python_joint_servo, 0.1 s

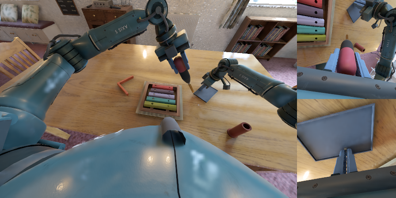R joints 70 34 -78 57 -97 70 150, 613 -251 17, 14 18 -97, -78 62 1, 4. L joints 84 20 -69 88 -80 78 -114, 467 -59 256, -6 -57 -82, 0 -82 57, 35. Torso joints 344. Base. Camera 103 13 504, 59 11 -80, 18 -98 0
right.servo_j([1.222, 0.588, -1.370, 0.995, -1.696, 1.220, 2.612])
right.gripper.move(0.004)
left.servo_j([1.462, 0.341, -1.208, 1.544, -1.398, 1.354, -1.983])
left.gripper.move(0.035)
torso.move(0.344)
base.move(0.000, 0.000, 0.000)

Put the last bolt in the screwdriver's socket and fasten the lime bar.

right.servo_j([1.223, 0.602, -1.374, 1.018, -1.704, 1.221, 2.624])
right.gripper.move(0.007)
left.servo_j([1.462, 0.342, -1.206, 1.546, -1.396, 1.353, -1.983])
left.gripper.move(0.000)
